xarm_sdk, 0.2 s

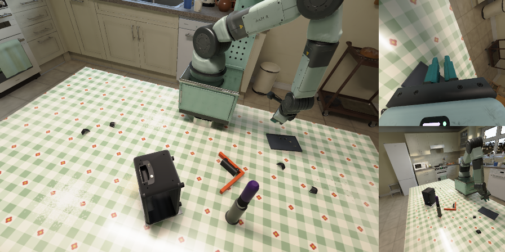R -1 329 90, -55 -1 -84, -79 32 52, 16. Camera 764 76 651, -70 -14 -70, -28 95 9
arm.set_servo_cartesian([-1.1, 328.8, 90.3, 148.4, -10.7, -105.5])
arm.set_gripper_position(144)

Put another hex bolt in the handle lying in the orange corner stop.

arm.set_servo_cartesian([1.2, 335.1, 86.6, 150.3, -5.3, -91.8])
arm.set_gripper_position(127)
